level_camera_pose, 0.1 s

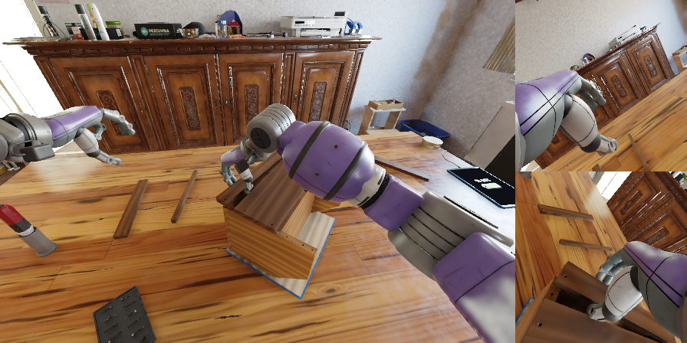R -49 353 410, 7 99 7, -75 1 66, 42, tips 15 18 124, 23 75 125, 7 75 125, -10 40 66. L -304 224 396, 18 85 50, -8 52 -85, 59, tips 15 -10 124, 24 -84 125, 6 -84 125, -10 -40 66. Base. Head 6 37. Camera 564, 0 60 80, 100 0 0
R488588353507599507425501566042t500500500i500500500m500500500r500500500 L424556349518585550492552415059t500500500i500500500m500500500r500500500 B500500500 E500500

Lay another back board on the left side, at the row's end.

R487588352513599500422510562043t500499500m500499500 Lt500501500r500499500
